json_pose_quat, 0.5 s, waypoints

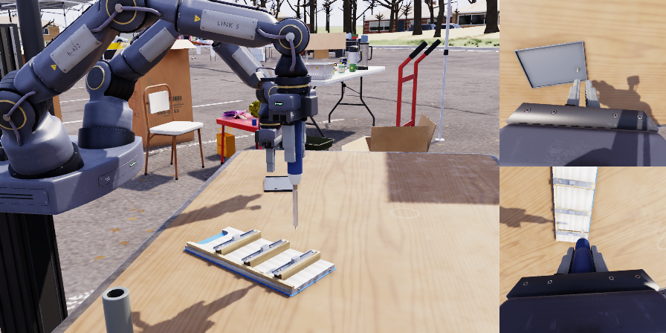R 654 -185 996, 2 -1 -100, 35 94 0, 30. L 521 275 834, 0 -7 -100, -4 -100 7, 10. Base. Camera 775 -1106 1231, -22 94 -27, 98 22 -4
{"right": {"position": [0.654, -0.185, 0.996], "rotation": [0.009, 0.180, 0.984, -0.001], "gripper": 0.030}, "left": {"position": [0.521, 0.275, 0.834], "rotation": [0.034, 0.999, -0.018, 0.000], "gripper": 0.010}, "base": [0.000, 0.000, 0.000]}

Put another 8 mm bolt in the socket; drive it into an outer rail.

{"right": {"position": [0.679, -0.225, 0.963], "rotation": [0.009, 0.160, 0.987, -0.002], "gripper": 0.000}, "left": {"position": [0.522, 0.283, 0.814], "rotation": [-0.001, 1.000, 0.022, 0.000]}}
